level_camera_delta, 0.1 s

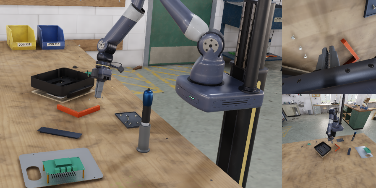R -148 618 1686, -11 93 -36, 49 -27 -83, 6. Base. Camera 664, 3 33 94, 100 -8 0

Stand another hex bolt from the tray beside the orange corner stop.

R486500515514476510497 B500500500
